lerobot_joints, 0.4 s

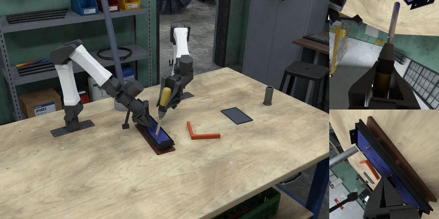R joints 47 -5 140 0 81 -86, 335 -30 59, 36 61 -70, -53 -48 -70, 0. L joints 30 5 116 -18 52 -1, 423 -30 204, 36 -92 -18, 91 39 -12, 36. Camera 1456 -687 853, -74 48 -48, 54 84 0
{"right_j1.pos": 47.1, "right_j2.pos": -5.3, "right_j3.pos": 140.3, "right_j4.pos": 0.1, "right_j5.pos": 81.3, "right_j6.pos": -86.2, "right_grip.pos": 0, "left_j1.pos": 30.1, "left_j2.pos": 5.3, "left_j3.pos": 115.7, "left_j4.pos": -18.2, "left_j5.pos": 52.4, "left_j6.pos": -0.8, "left_grip.pos": 48}

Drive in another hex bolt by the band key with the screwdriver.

{"right_j1.pos": 47.1, "right_j2.pos": -5.3, "right_j3.pos": 140.3, "right_j4.pos": 0.1, "right_j5.pos": 81.3, "right_j6.pos": -86.2, "right_grip.pos": 0, "left_j1.pos": 29.4, "left_j2.pos": 6.3, "left_j3.pos": 118.2, "left_j4.pos": -22.4, "left_j5.pos": 50.0, "left_j6.pos": -0.8, "left_grip.pos": 35}
